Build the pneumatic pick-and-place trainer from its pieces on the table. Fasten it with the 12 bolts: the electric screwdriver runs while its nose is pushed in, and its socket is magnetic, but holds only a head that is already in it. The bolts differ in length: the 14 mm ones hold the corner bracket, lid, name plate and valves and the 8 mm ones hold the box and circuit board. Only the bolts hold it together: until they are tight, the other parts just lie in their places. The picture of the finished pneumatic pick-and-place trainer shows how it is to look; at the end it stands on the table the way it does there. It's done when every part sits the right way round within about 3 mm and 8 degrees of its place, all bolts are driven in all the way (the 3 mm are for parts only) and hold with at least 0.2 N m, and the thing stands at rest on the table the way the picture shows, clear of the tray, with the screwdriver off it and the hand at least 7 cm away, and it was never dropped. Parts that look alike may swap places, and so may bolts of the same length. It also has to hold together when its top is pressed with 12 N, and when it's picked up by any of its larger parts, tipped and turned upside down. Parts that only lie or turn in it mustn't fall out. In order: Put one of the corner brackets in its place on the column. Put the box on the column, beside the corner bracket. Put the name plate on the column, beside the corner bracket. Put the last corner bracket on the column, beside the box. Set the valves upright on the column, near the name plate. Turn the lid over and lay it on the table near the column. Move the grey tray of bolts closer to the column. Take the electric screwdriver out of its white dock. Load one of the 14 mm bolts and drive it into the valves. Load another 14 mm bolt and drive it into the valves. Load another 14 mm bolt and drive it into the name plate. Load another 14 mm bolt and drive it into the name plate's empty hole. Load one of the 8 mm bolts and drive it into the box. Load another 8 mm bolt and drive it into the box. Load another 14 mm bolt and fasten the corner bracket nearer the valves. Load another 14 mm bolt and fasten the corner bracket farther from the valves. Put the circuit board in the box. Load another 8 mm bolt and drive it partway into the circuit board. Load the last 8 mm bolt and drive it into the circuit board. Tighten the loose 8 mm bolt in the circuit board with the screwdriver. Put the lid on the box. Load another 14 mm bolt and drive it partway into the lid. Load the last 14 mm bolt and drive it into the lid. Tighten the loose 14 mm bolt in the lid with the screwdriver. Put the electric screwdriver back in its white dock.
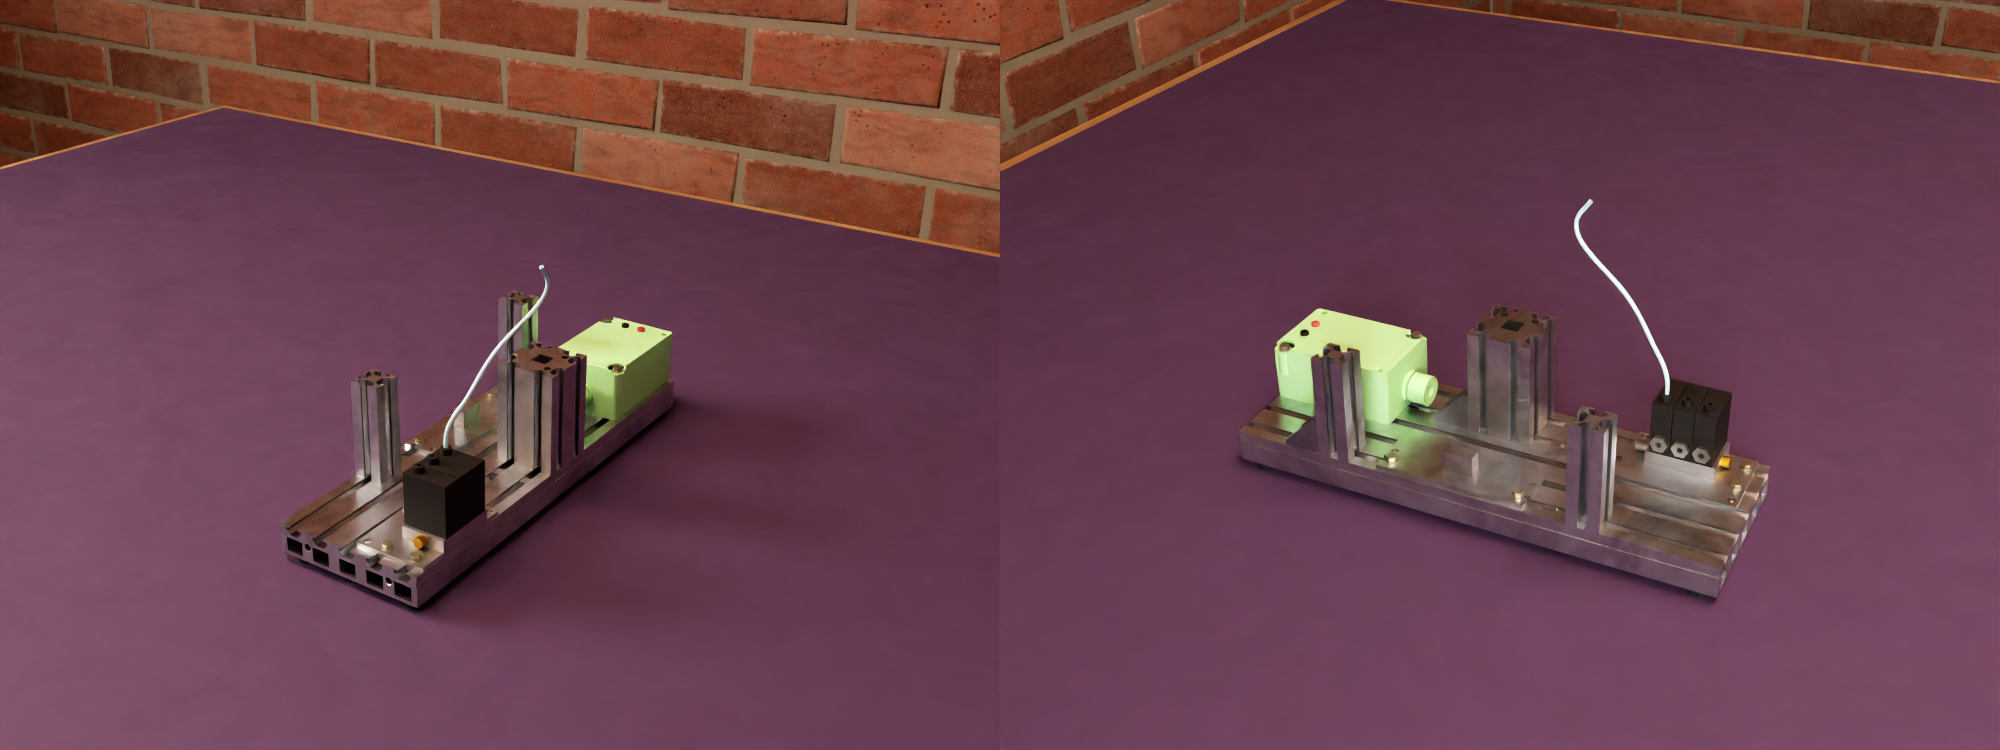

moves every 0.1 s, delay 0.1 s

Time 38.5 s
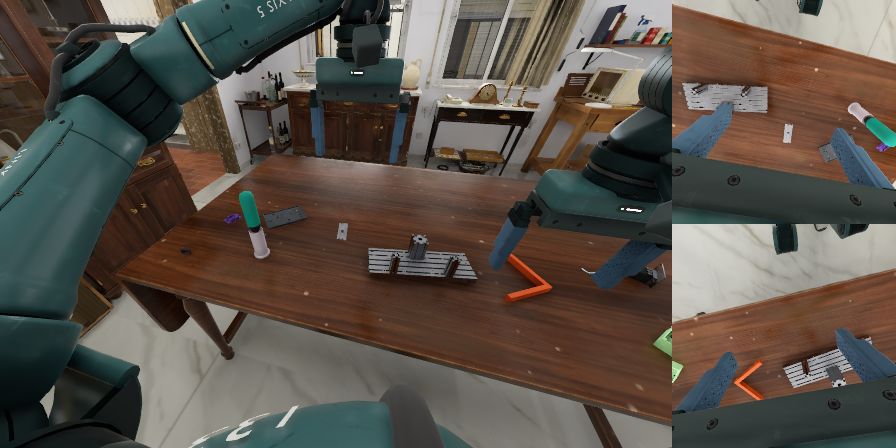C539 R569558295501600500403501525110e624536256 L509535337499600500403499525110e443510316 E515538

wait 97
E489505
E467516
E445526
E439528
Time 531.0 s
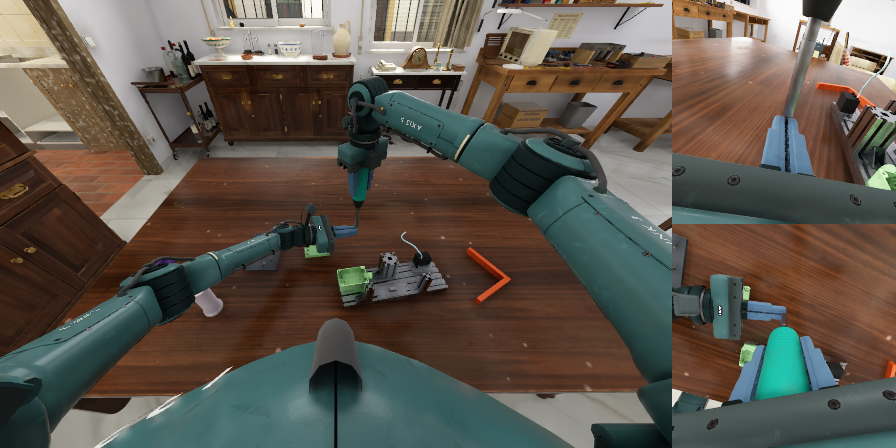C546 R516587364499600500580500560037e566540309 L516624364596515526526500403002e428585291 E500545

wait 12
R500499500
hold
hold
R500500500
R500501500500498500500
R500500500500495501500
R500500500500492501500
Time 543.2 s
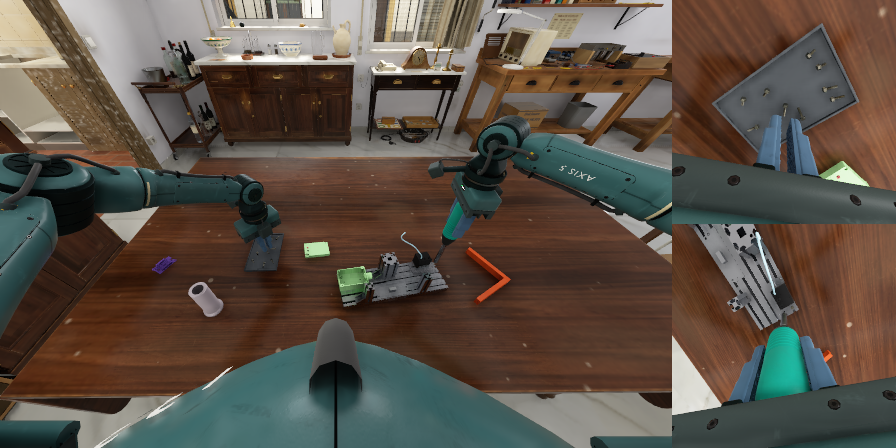C546 R570596339499600499508501600037e618545281 L447634355501600501572499569009e410542301 E500545

hold
hold
hold
hold
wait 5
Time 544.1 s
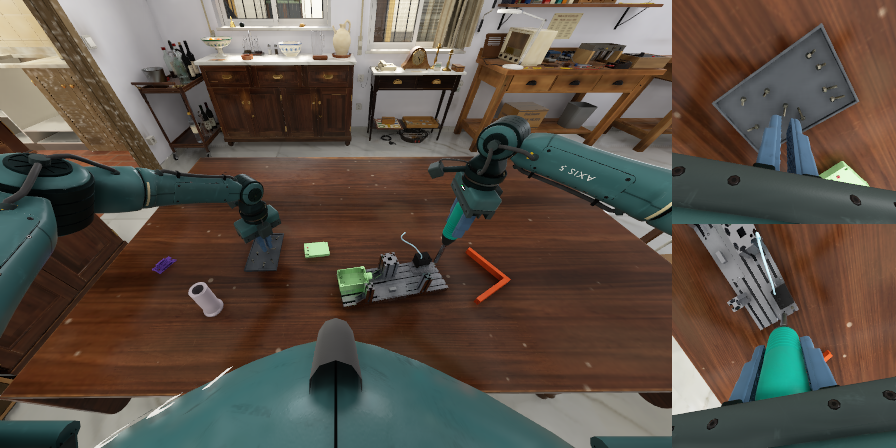C546 R570596339499600499508501600037e618545281 L447634355501600501572499569009e410542301 E500545

hold
hold
hold
hold
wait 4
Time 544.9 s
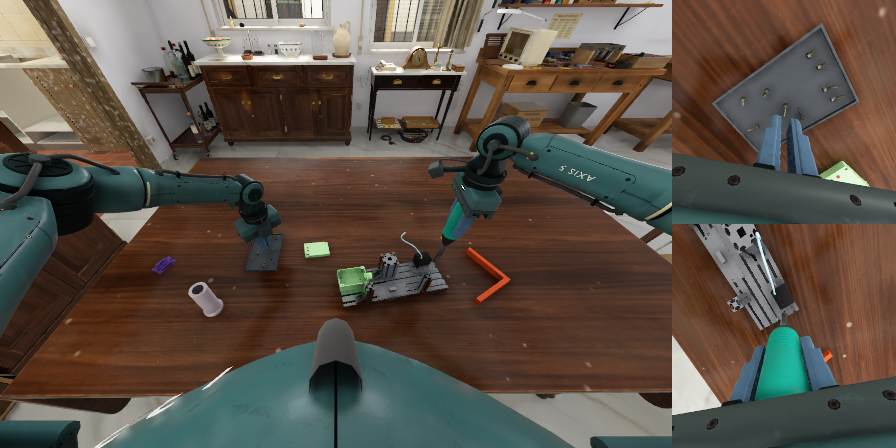C546 R570596339499600499508501600037e618545281 L447634355501600501572499569009e410542301 E500545

hold
hold
hold
hold
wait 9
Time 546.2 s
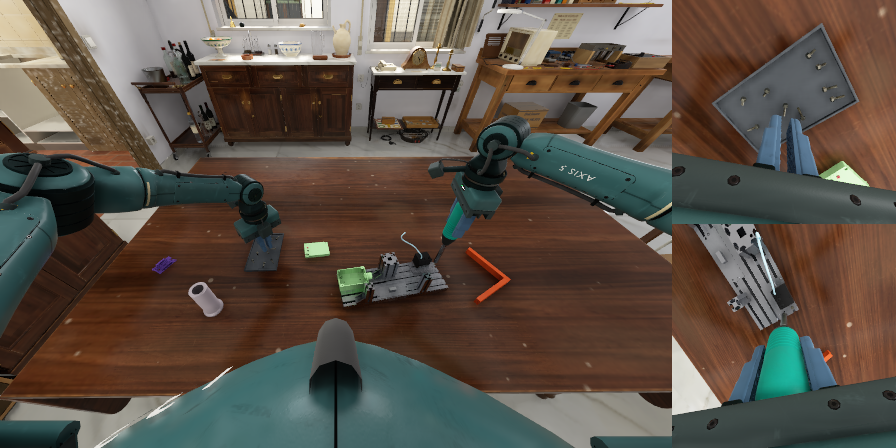C546 R570596339499600499508501600037e618545281 L447634355501600501572499569009e410542301 E500545

hold
hold
hold
hold
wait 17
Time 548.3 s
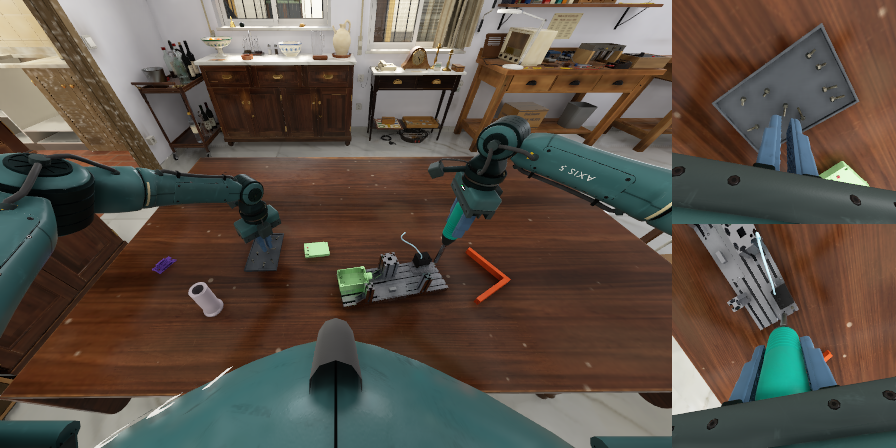C546 R570596339499600499508501600037e618545281 L447634355501600501572499569009e410542301 E500545

hold
R500500500
R500502500
R500504500
R500504500
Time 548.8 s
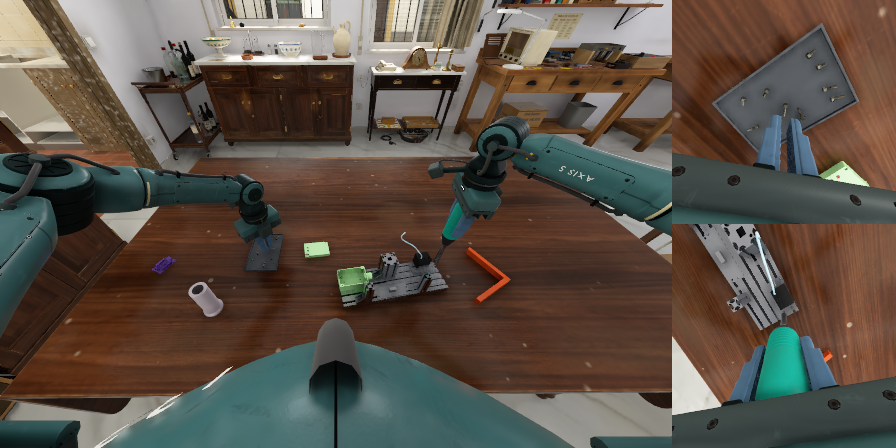C546 R570596339499600499508501600037e618545281 L447634355501600501572499569009e410542301 E500545

R500503500
R500502500
hold
R500500500
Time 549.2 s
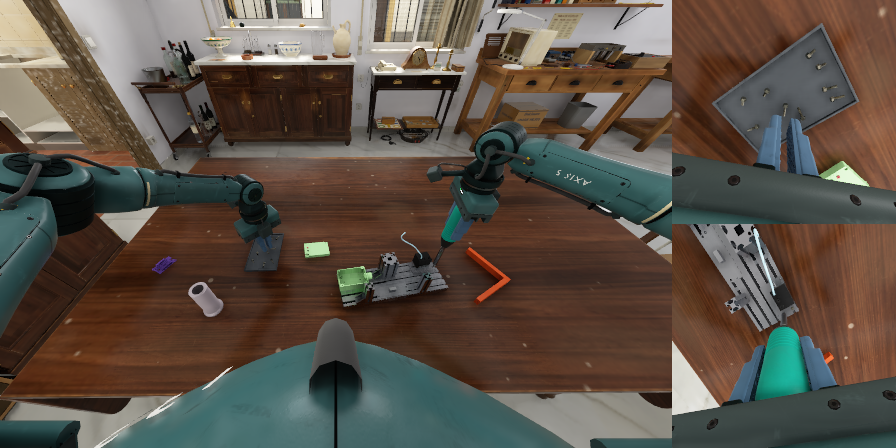C546 R570598339499600499508501600037e618546281 L447634355501600501572499569009e410542301 E500545

hold
R500500500
hold
R500500500
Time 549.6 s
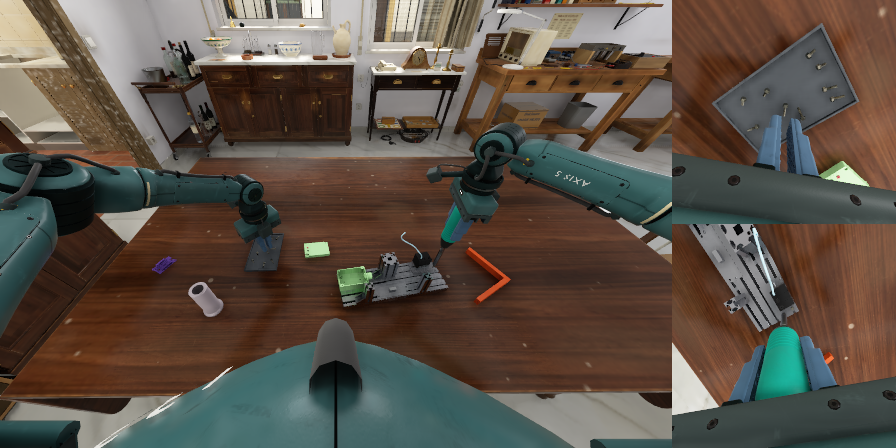C546 R570599339499600499508501600037e618546281 L447634355501600501572499569009e410542301 E500545

hold
R500500500
R500500500
R500501500
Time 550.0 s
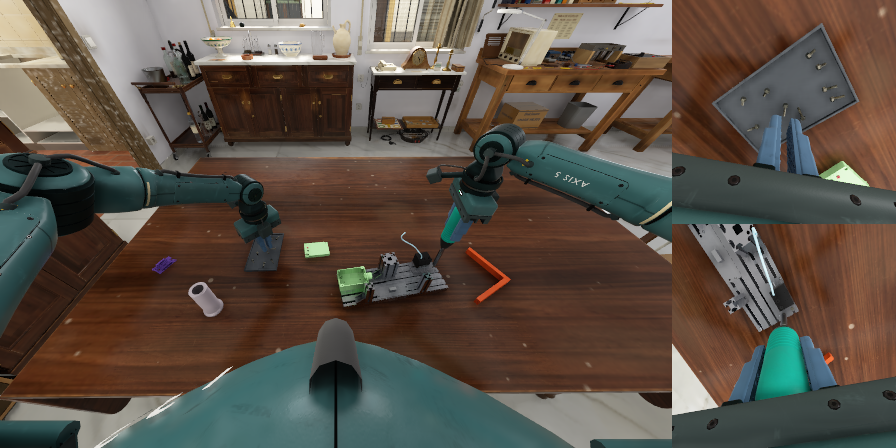C546 R570599339499600499508501600037e618546281 L447634355501600501572499569009e410542301 E500545

R499501500
R499501499
R500501499
R500502500
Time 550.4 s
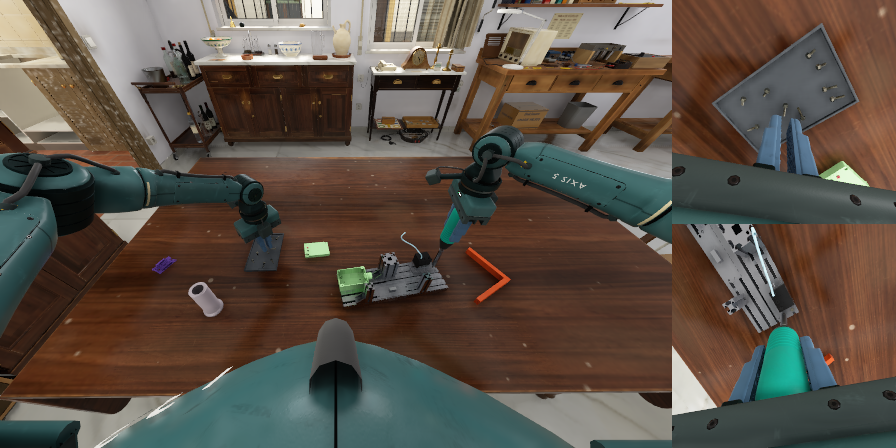C546 R570600339499600499508501600037e617546281 L447634355501600501572499569009e410542301 E500545

hold
R500501500
R500499500
hold
hold
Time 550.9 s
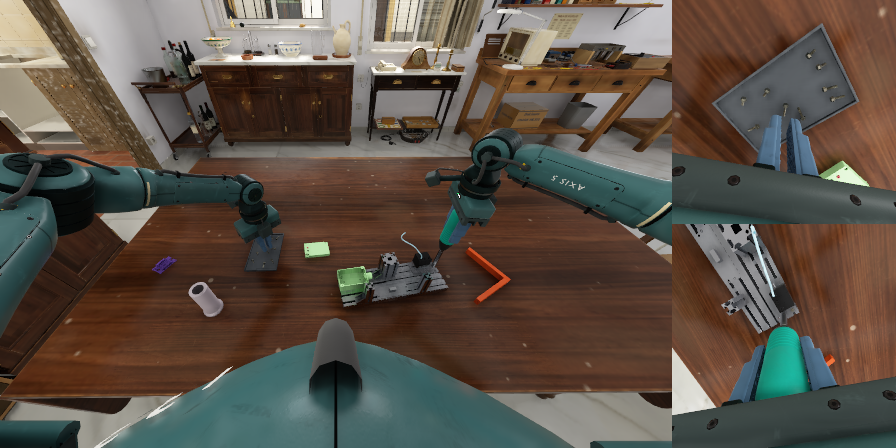C546 R570601339499600499508502600037e618547281 L447634355501600501572499569009e410542302 E500545

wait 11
R500502500
R500504500
R500506500
R500506500
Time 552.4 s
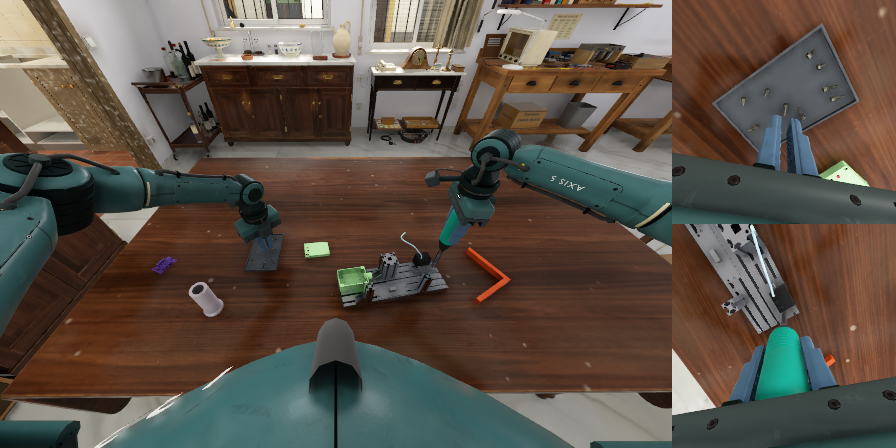C546 R570601339499600499508501600037e617547281 L447634355501600501572499569009e410542302 E500545

hold
R500505500
R501506500
R501506500
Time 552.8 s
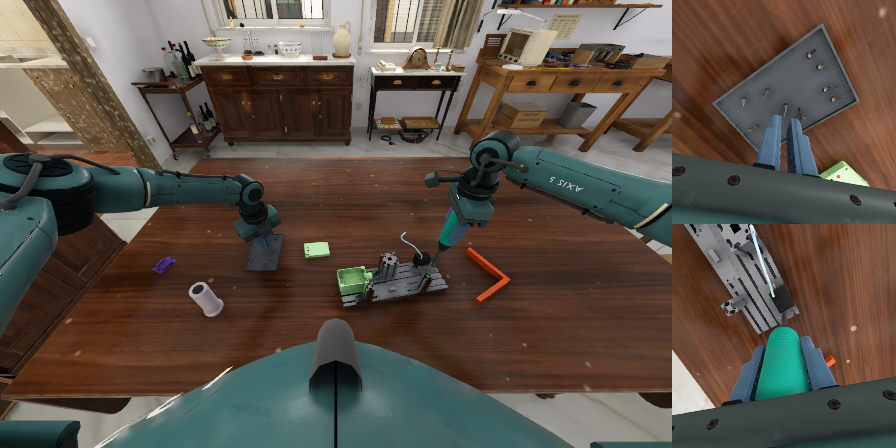C546 R570602339499600499508502600037e617547281 L447634355501600501572499569009e410542302 E500545

R500506500
R500506500
R500507500
hold
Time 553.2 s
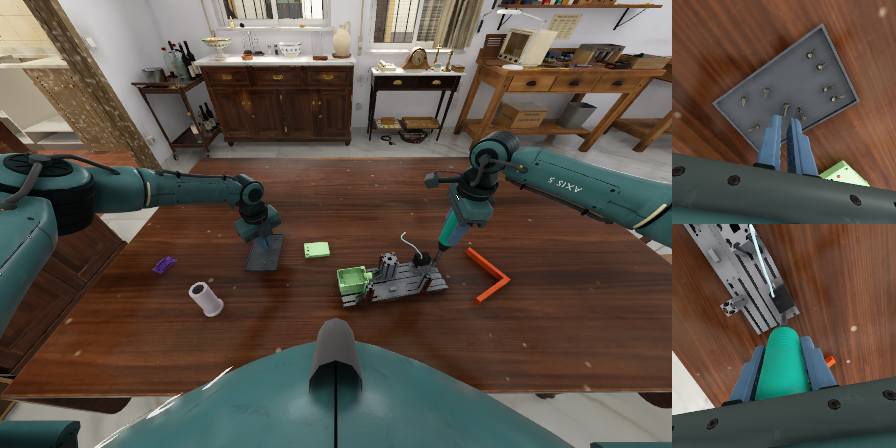C546 R570602340499600498508502600037e617547281 L447634355501600501572499569009e410542302 E500545

hold
hold
hold
R500507500
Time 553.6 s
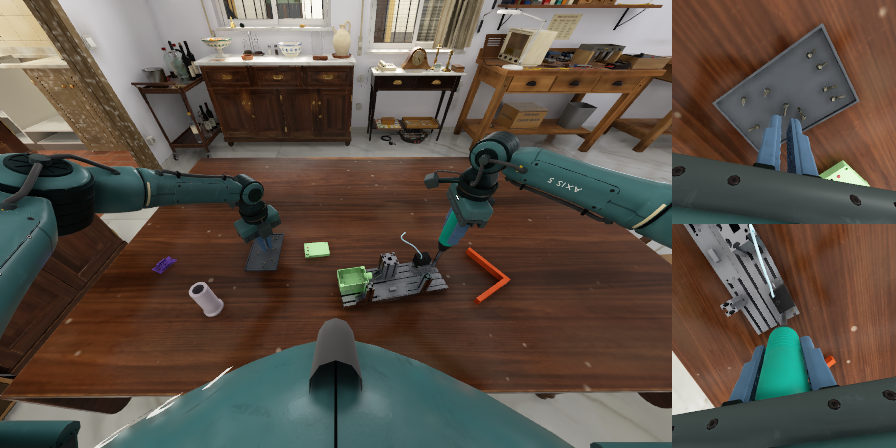C546 R570602340499600498508502600037e617547281 L447634355501600501572499569009e410542302 E500545

hold
hold
R501507500
hold
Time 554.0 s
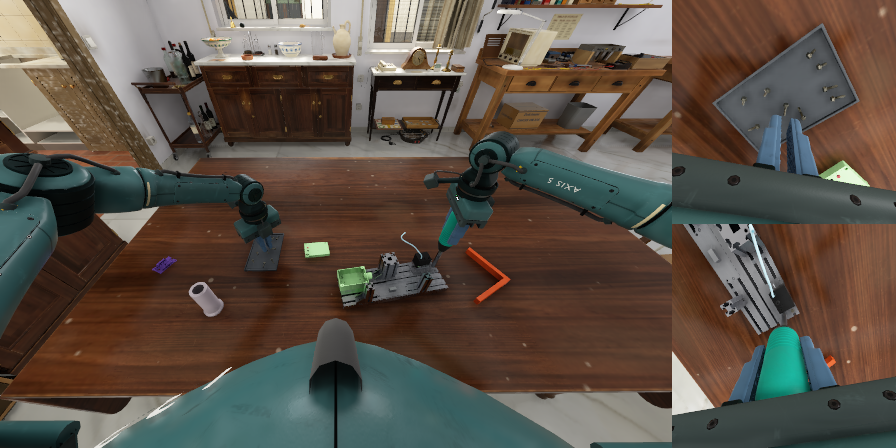C546 R570602340500600498508502600037e617547281 L447634355501600501572499569009e410542302 E500545

hold
R500507500
hold
hold
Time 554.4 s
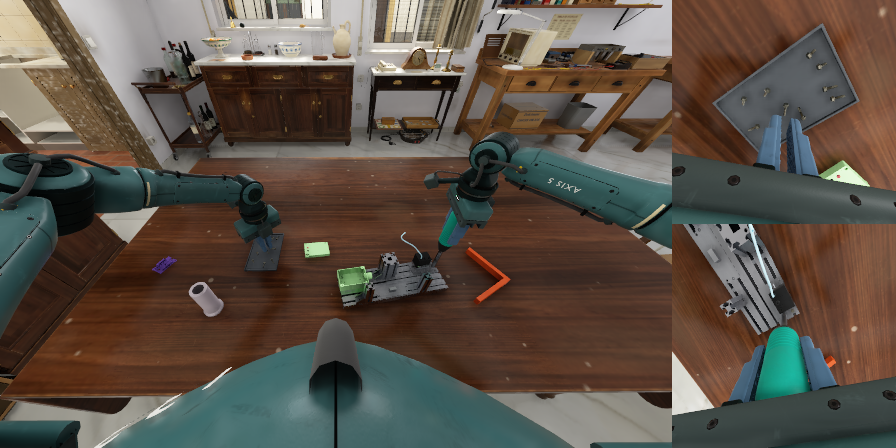C546 R570602340499600498508502600037e617547281 L447634355501600501572499569009e410542302 E500545

hold
R501507500
hold
R500507500
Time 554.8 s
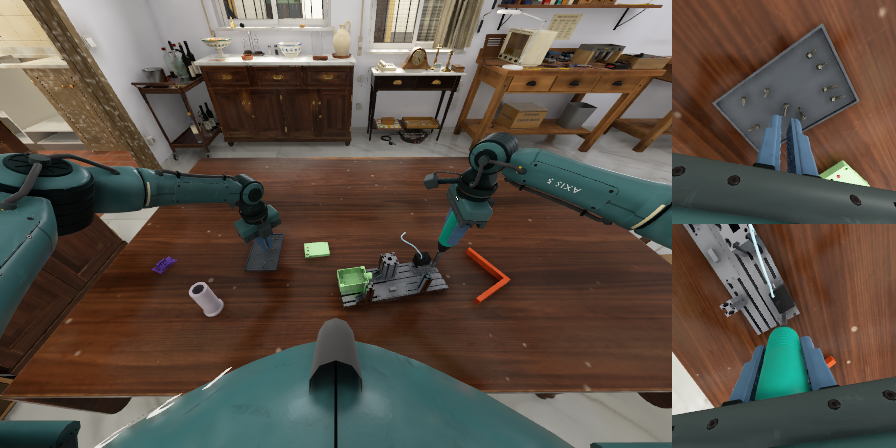C546 R570603340499600498508502600037e617547281 L447634355501600501572499569009e410542302 E500545

R500507500
hold
hold
R501507500
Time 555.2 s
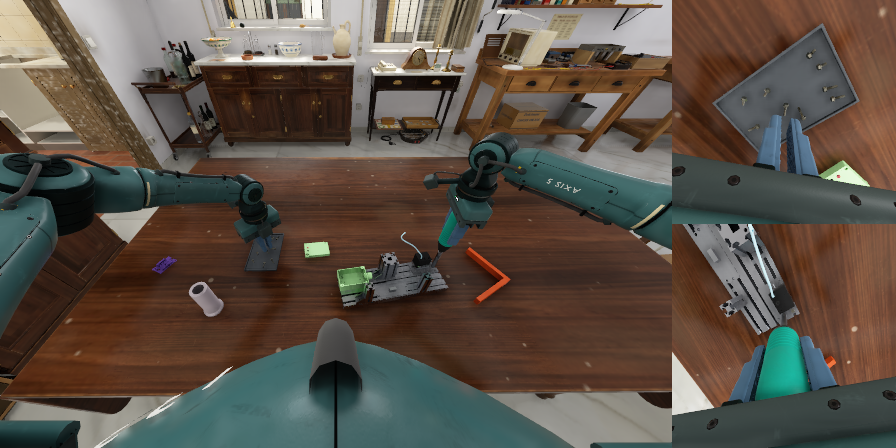C546 R570603340500600498508502600037e617547281 L447634355501600501572499569009e410542302 E500545

hold
hold
R500507500
hold
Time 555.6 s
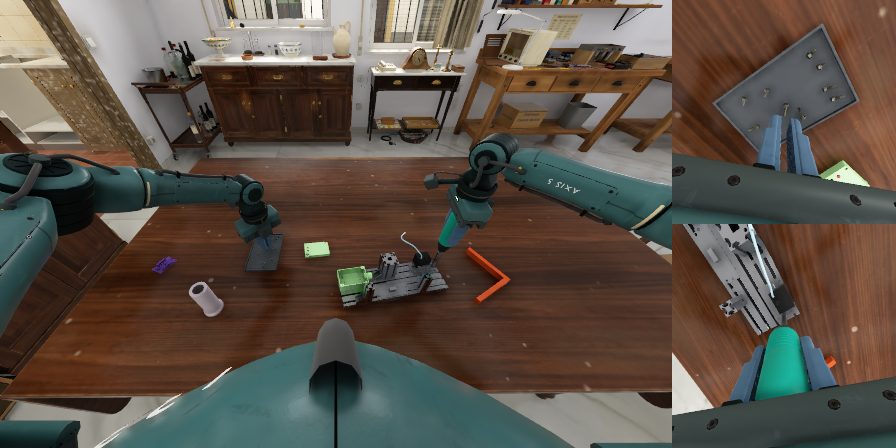C546 R570603340499600498508502600037e617548281 L447634355501600501572499569009e410542302 E500545

R500508500
hold
hold
R501507500
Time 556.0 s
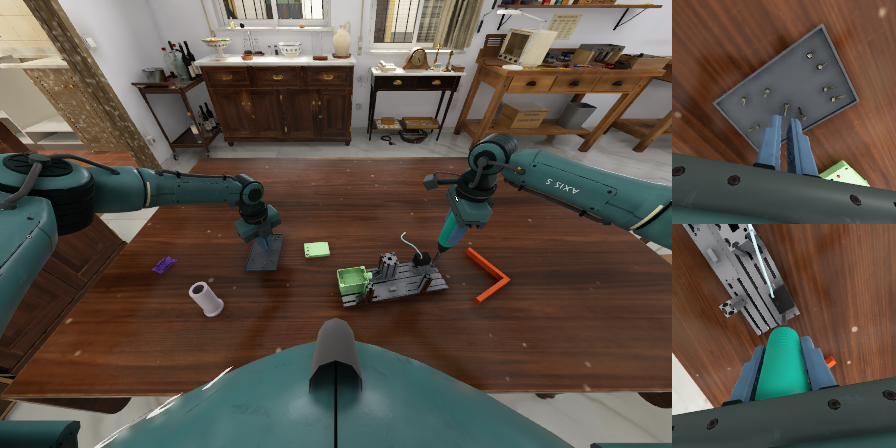C546 R570603340500600498508502600037e617548281 L447634355501600501572499569009e410542302 E500545

hold
hold
R500507500
hold
